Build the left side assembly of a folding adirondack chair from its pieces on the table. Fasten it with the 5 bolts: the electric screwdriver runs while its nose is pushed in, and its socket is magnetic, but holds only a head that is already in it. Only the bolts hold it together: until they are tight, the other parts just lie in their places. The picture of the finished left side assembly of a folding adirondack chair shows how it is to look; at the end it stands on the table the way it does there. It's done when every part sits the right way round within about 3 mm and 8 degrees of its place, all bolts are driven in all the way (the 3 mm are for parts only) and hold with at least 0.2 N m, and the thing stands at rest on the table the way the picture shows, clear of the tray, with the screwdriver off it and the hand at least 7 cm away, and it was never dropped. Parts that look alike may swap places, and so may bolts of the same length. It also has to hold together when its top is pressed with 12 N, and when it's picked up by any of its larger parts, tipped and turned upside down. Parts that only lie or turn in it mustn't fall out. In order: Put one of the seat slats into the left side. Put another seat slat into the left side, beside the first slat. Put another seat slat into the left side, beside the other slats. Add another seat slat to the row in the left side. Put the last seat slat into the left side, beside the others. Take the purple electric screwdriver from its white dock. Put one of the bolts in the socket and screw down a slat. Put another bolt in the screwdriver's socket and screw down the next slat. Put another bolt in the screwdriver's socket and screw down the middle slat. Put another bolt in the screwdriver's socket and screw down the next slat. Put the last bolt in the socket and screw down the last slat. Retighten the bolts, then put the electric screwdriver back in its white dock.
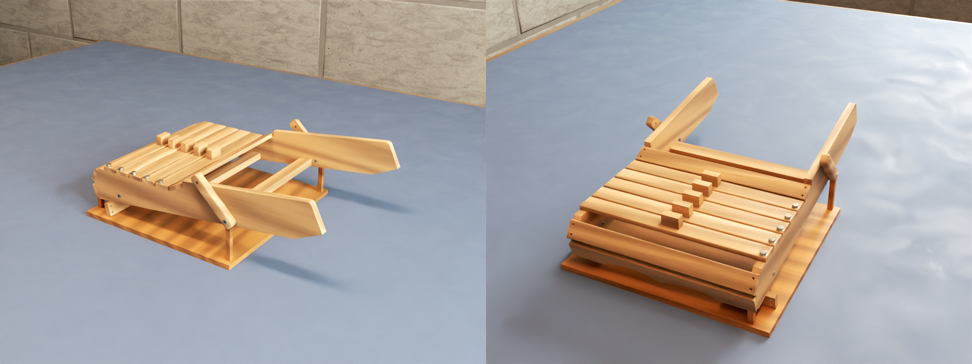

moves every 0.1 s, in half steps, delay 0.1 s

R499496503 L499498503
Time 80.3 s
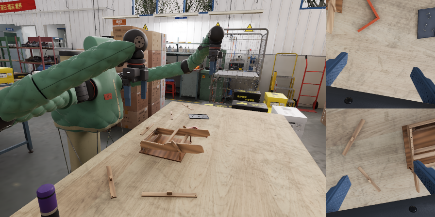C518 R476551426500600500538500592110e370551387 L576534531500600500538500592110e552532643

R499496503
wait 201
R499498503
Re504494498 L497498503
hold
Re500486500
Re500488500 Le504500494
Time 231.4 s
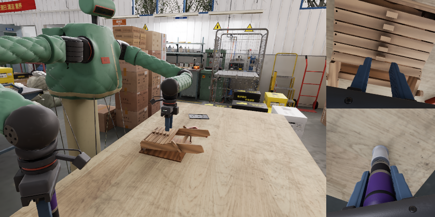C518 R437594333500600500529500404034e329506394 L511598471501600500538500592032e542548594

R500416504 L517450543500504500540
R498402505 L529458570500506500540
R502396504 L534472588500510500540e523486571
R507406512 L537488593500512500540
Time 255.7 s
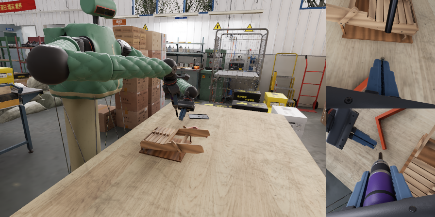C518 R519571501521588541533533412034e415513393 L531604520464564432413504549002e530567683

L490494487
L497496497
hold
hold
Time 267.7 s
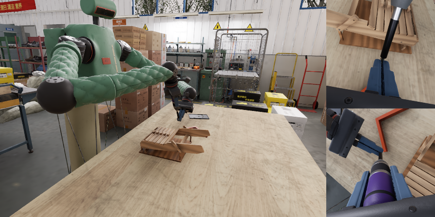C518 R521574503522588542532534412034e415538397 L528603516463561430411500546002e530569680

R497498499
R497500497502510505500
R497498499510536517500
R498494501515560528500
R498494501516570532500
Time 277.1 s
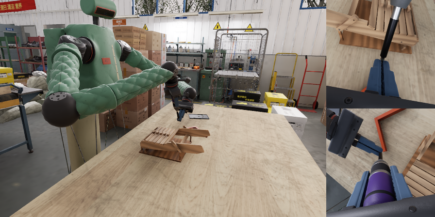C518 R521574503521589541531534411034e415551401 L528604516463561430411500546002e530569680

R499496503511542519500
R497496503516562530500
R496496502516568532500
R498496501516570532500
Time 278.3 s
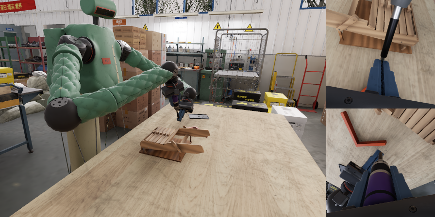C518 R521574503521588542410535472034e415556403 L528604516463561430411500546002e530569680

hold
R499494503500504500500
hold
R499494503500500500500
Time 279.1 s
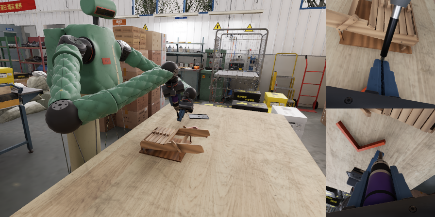C518 R521574503521588542405529486034e415560405 L528604516463561430411500546002e530569680

hold
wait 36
R499496503
R499498503
R499500503
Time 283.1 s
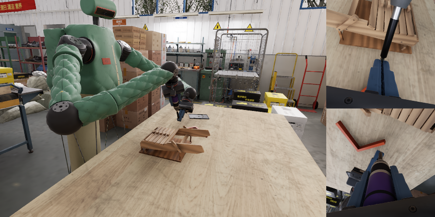C518 R521574503521588542405529486034e415560405 L528604516463561430411500546002e530569680

R499498503
R498494501496482491500
R498494501488456479500
R496498502484438470500
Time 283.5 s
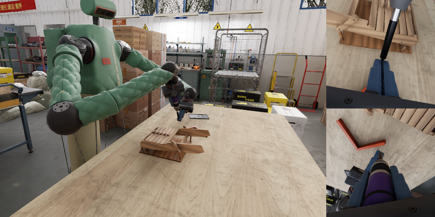C518 R522574503521588542411535472034e415559405 L528604516463561430411500546002e530569680

R497498503484434468500
R498498501484432468500
R498496501484430468500
R498496501484430468500
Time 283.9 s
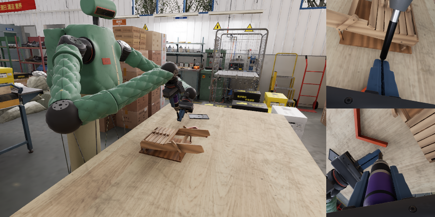C518 R521575503521588541439545435034e415558404 L528604516463561430411500546002e530569680

R499496503483430466500
R499496503483430466500
R498496501484432468500
R498496501485430465500
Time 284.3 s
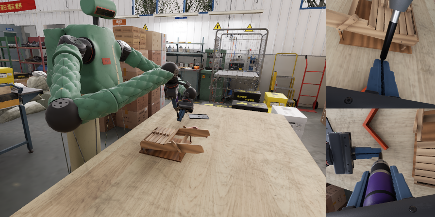C518 R521575503521589541489544411034e415557403 L528604516463561430411500546002e530569680

R498496501485434467500
R498496501490458478500
R499496503497484493500
hold
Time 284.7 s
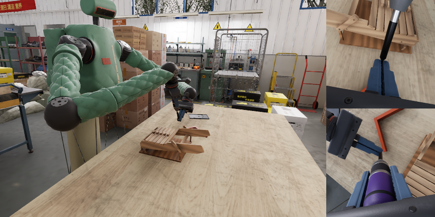C518 R521575503522588541530534411034e415555403 L528604516463561430411500546002e530569680

hold
Re503524512
hold
hold
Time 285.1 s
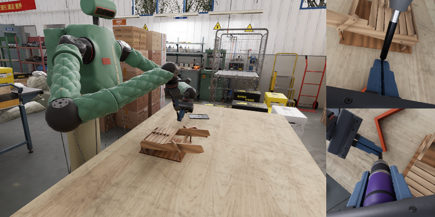C518 R521575503521589541530534411034e415557403 L528604516463561430411500546002e530569680

hold
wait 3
R499494503505514507500
R499494503511540519500
R497496503517562528500
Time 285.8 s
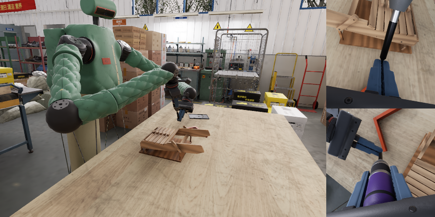C518 R522575503521589541523537410034e415558404 L528604516463561430411500546002e530569680

R497496503518570531500
R497496503518570531500
R499496503518568531500
R498496501517570534500
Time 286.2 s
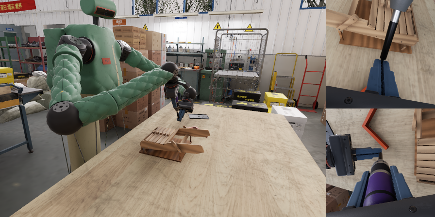C518 R521575504522588542464547419034e415561405 L528604516463561430411500546002e530569680

R500496500517570534500
R499496503516570532500
R499496503516572532500
R499496503516570532500
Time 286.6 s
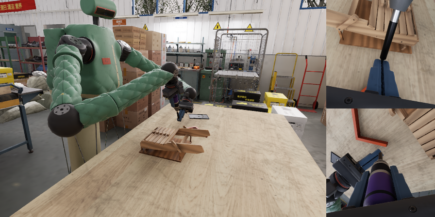C518 R522575504522588542425542450034e415562406 L528604516463561430411500546002e530569680

R498496501516566532500
R498496501512544521500
hold
hold
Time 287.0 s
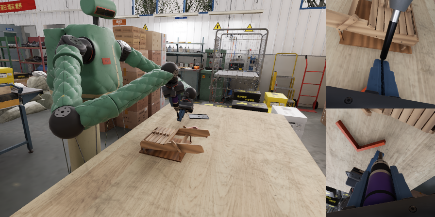C518 R522575503522588542405529487034e415565407 L528604516463561430411500546002e530569680

hold
Re506522515
hold
hold
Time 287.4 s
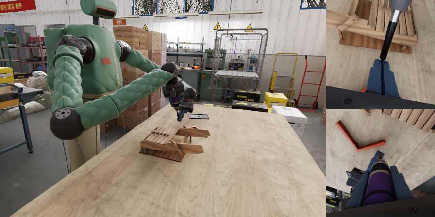C518 R522575504522588542405530486034e415566408 L528604516463561430411500546002e530569680

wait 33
R499498503
R498500501499498498500
R498500501494476487500
R496498502488450477500
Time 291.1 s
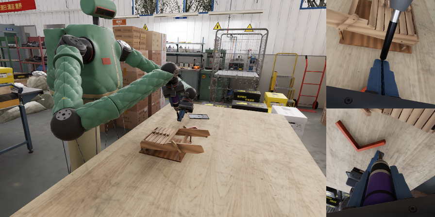C518 R522575503522588542406531484034e415567408 L528604516463562430411500546002e530569680

R496498502484434470500
R499498503484432468500
R499496503484430468500
R499496503484432468500
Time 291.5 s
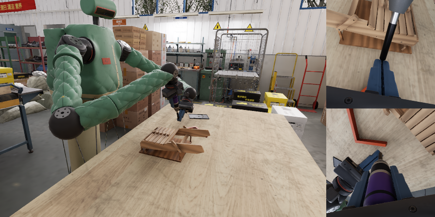C518 R521576503521588542427543447034e415565408 L528604516463561430411500546001e530569680

R499498503483430466500
R496498502483430466500
R498498501483430466500
R498498501484432468500
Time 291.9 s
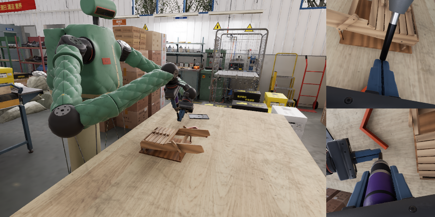C518 R522576504521589541473546415034e415563406 L528604516463561430411500546002e530569680

R498498501484432468500
R498498501485442472500
R499496503493466484500
R499496503
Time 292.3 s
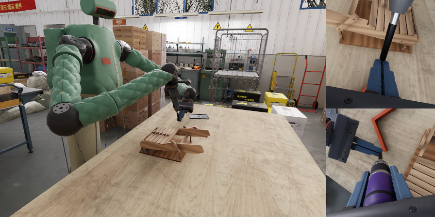C518 R521576503522588541528535411034e415561405 L528604516463561430411500546001e530569680

hold
R499498503500500500500
Re506512508
hold
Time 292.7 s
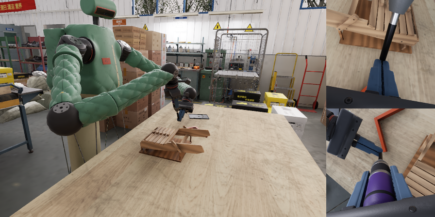C518 R522576504521588541530534411034e415561406 L528604516463561430411500546001e530569680

hold
hold
R498496501
hold
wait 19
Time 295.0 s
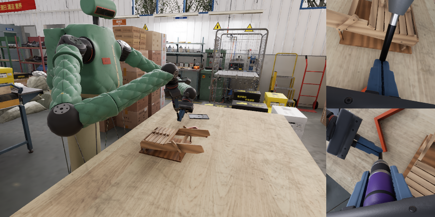C518 R522576504521588542530535411034e415562406 L528604516463561430411500546001e530569680

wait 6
L498498501500500500514
L498498501500500500511
hold
hold
hold
R495486498
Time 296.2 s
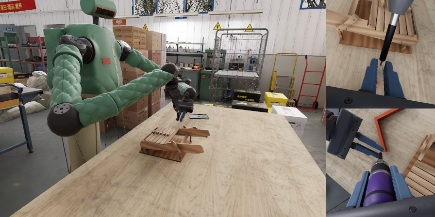C518 R522576503521588541530534411034e415562406 L528604516463561430411500546012e530569680

R492476492
R493468488
R493470488
R494478492
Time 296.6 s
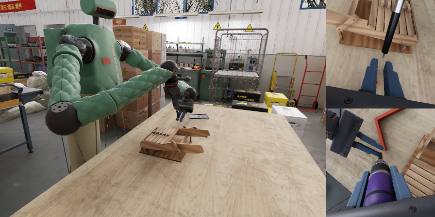C518 R520571501521588542530534411034e414559404 L528604516463561430411500546012e530569680

hold
R498494501
hold
hold
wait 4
